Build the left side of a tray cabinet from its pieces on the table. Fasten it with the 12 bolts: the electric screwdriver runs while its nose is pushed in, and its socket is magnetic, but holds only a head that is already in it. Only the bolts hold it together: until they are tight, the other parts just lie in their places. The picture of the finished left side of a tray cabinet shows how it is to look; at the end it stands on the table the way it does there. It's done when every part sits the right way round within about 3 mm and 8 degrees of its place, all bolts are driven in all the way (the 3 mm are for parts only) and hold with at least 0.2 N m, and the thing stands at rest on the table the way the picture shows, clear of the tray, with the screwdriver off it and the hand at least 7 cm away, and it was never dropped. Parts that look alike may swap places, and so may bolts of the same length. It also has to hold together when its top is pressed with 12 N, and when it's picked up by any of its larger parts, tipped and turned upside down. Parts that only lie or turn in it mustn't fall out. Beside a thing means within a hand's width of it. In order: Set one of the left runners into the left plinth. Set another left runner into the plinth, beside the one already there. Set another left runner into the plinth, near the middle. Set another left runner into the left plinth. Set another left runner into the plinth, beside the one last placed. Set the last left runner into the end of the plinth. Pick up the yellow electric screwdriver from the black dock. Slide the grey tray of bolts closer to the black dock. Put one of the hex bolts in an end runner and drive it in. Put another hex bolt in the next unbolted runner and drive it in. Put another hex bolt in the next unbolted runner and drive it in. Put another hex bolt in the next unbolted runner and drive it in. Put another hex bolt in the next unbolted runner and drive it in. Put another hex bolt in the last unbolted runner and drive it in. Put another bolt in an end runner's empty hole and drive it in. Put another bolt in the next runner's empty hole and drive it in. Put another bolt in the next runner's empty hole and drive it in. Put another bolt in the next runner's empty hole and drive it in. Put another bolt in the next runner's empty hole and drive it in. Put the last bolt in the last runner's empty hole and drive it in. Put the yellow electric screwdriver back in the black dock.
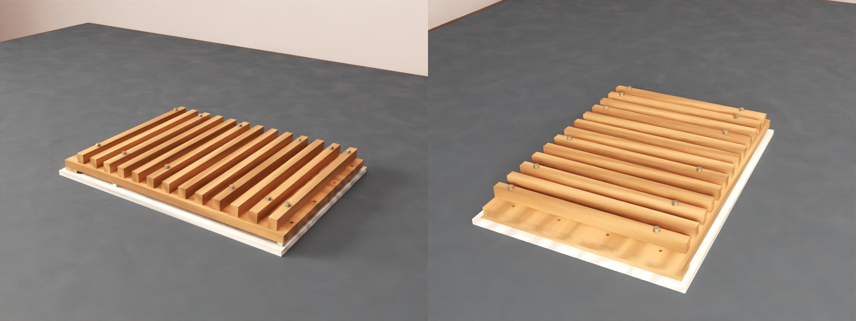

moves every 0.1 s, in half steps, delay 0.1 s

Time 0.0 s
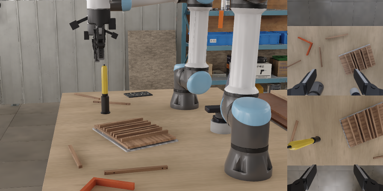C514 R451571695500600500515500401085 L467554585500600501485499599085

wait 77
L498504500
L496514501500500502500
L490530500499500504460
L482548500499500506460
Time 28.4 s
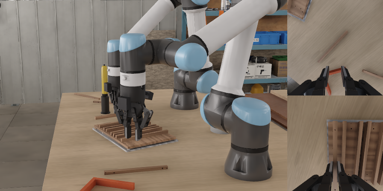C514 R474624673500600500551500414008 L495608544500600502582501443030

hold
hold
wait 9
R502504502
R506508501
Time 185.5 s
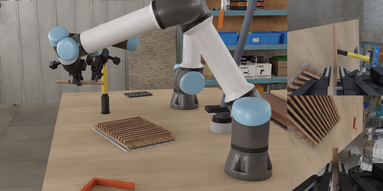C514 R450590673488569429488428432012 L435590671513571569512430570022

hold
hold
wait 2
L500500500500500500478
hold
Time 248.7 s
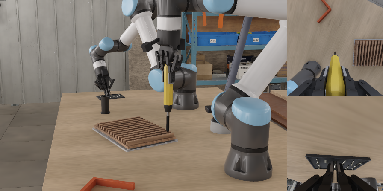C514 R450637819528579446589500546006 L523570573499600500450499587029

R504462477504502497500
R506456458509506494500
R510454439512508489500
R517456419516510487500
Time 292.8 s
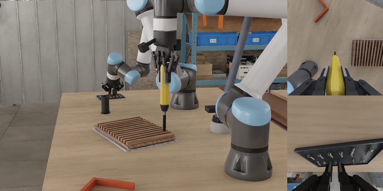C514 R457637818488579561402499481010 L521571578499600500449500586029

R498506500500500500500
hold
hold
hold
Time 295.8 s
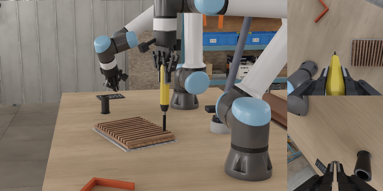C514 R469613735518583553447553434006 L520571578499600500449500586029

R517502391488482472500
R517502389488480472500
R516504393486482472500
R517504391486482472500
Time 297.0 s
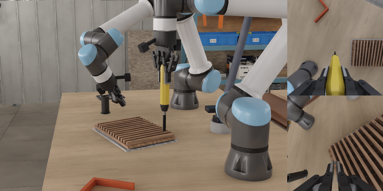C514 R481613664544579544513542410006 L521571578499600500449500586029

R517512389482484473500
R517514391481484475500
R517518391481484475500
R514520393481484475500
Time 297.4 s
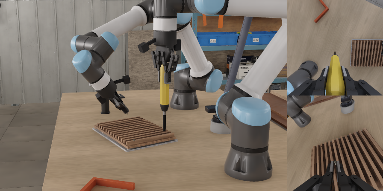C514 R485614640552575541532527409006 L521571578499600500449500586029

R513520398481484477500
R513522408482486479500
R511528420484490481500
R509530441489492486500
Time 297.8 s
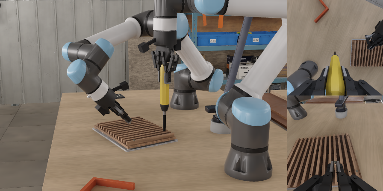C514 R488618618559572538547508412006 L521571578499600500449500586029

R505528462492496491500
R502524481
R498518492
R499510496500500498500
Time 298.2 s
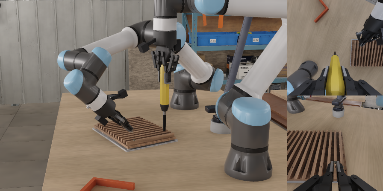C514 R489623610562570536550500414006 L521571578499600500449500586029

hold
hold
hold
hold
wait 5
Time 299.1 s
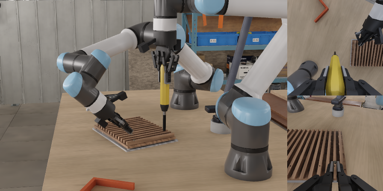C514 R489625609563569536550499414006 L520571578499600500449500586029

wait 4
R500502500
R498504500
R498508500
R496508503
R498508502
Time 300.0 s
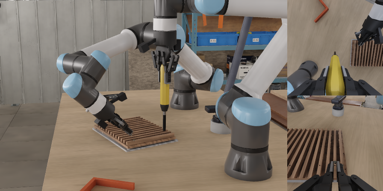C514 R489626609563569536550499414006 L520571578499600500449500586029

R498506500
R500506500
hold
hold
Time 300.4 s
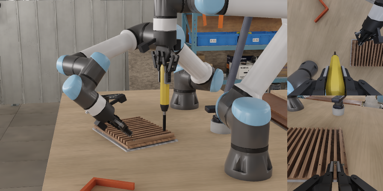C514 R488627609563569536550499414006 L521571578499600500449500586029

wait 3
R500500500502500498500
R498500500
R498500500502500498500
hold
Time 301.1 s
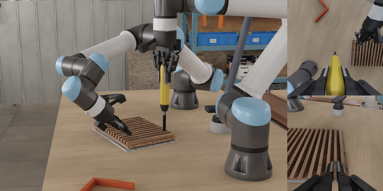C514 R488627610563568537550500414006 L521571578499600500449500586029

hold
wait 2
R500500498
hold
R500500498
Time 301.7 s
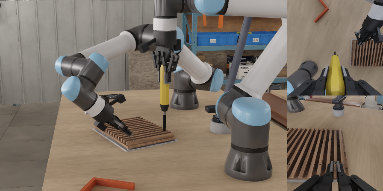C514 R488627609564568537550500414006 L521571578499600500449500586029

hold
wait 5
R500500500498500500500
hold
hold
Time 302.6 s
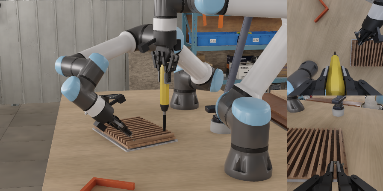C514 R488627609564568537550499414006 L520571578499600500449500586029

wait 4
R500500502
hold
hold
hold
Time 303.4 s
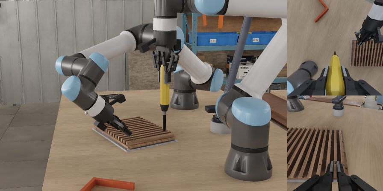C514 R488627609564568536550499414006 L521571578499600500449500586029

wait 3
R500502500
hold
R500504500
hold
R500502500
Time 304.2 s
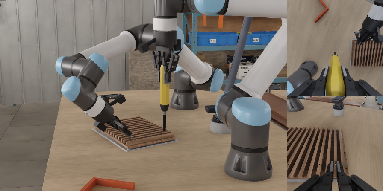C514 R488628609564568536550499414006 L520571578499600500449500586029

R500502500
hold
R500504500
hold
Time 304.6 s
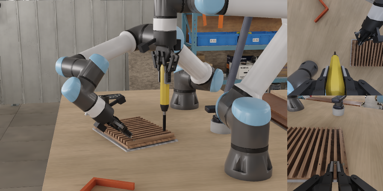C514 R488628609564568536550499414006 L521571578499600500449500586029

R500502500
R500502500
hold
R500502500
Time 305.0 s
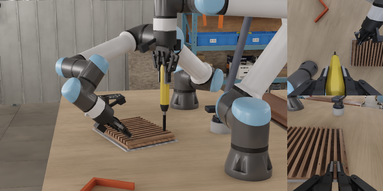C514 R488629609564568536550499414006 L521571578499600500449500586029

R500502500
hold
hold
hold
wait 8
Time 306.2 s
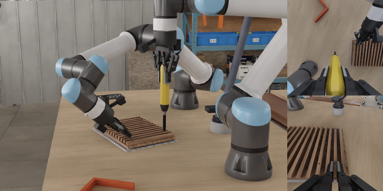C514 R488629609564568536550499414006 L521571578499600500449500586029

hold
hold
hold
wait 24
R500500500500500500506
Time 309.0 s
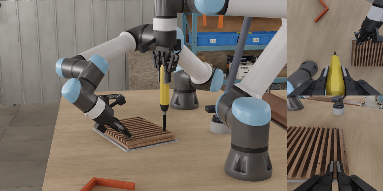C514 R488629609564568536550499414006 L520571578499600500449500586029

hold
hold
hold
hold
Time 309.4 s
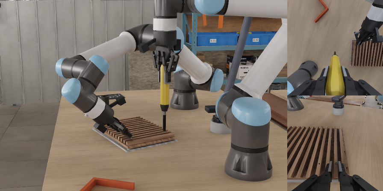C514 R488629609564568536550499414012 L520571578499600500449500586029

hold
L498498500
hold
R500498500 L493500505
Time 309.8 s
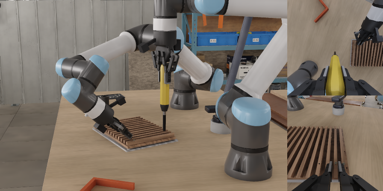C514 R488629609564568536550499414012 L520571578499600500449500586029

R498494500 L483504516
R498488502 L469508527
R497478507 L453512540
R494472513503502504500 L443516550
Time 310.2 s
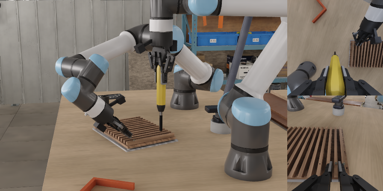C514 R488628610564568536550499414012 L516572581500600500449500586029

R485468529505506507500 L434522560
R475470550508508511500 L429524565
R465478570509512515500 L429520565
R462486585512514518500 L431518562
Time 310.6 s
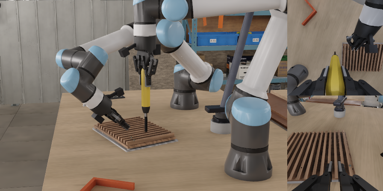C514 R485622616562570536547505412012 L503577594500600499449501586029

R455490594512516520500 L439518555
R456490596512516522500 L450514544504500501500
R456490598512516522500 L463508532
R458490596512516522500 L477504519
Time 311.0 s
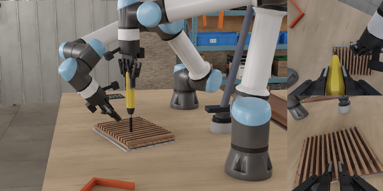C514 R475619636556575535534518408012 L490581606500600500449500586029

R457490594512516522500
R456490596510516522500 L498498500
R456490598510518520500 L500498500
R454488599510518520500
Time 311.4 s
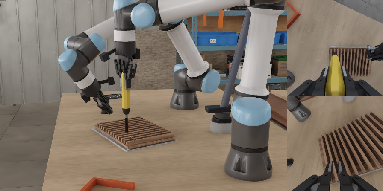C514 R466617657549580535518530406012 L487582608500600501449499586029

R454490597510518522500
R453492595510518522500
R453492595510518520500 L500498500498502500500
R455490594508518521500
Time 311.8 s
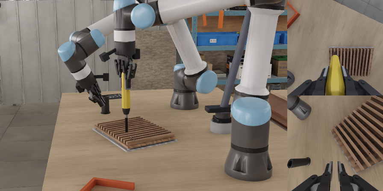C514 R456615679541584534498538408012 L487582608500600501449499586029

R456488596508518521500 L500498500500500500500
R458490596508518521500
R462496599508520521500
R469502600506520521500
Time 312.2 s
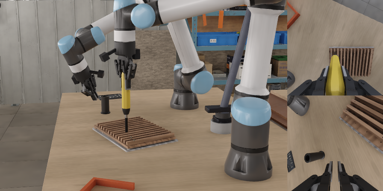C514 R446613700534588534479542412012 L487582608500600501450499586029

R479506600506520521500
R487508602506520521500
R493510601506520521500
R495512601506520521500
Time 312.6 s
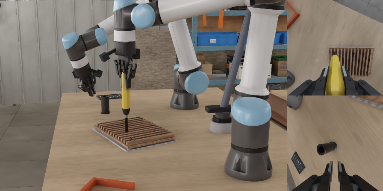C514 R441614723525591532459541418012 L487582608500600501450499586029

R497514600504520522500
R498516604504520522500
R498516604504520520500
R498516604504520520500
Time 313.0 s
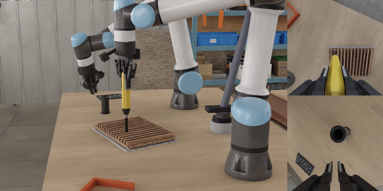C514 R441617745516593532440535428012 L487582608500600501450499586029

R499518608502522520500
R499516608502522520500
R499516610502522520500
R498514606502520520500
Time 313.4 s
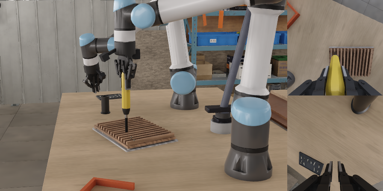C514 R441621769508595531425526440012 L487582608500600501450499586029

R498514606500520520500
R498512604500522520500
R496512605500522520500
R496512603500520520500
